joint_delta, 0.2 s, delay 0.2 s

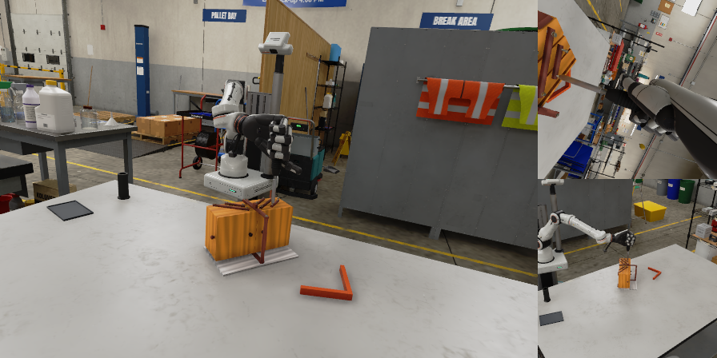R joints -36 33 71 -76 -53 18, 645 645 310, 67 68 -29, -69 72 9, 0, tips 91 136 113, 31 50 90, 8 54 79, -17 57 81, -41 61 67. Torso joints 356. Base. Camera 1332 1049 503, -81 -51 -30, -56 82 10

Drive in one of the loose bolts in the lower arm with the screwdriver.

R501498504508499488500t500500501i500501497m500502499r500502497l500500500 B500500500
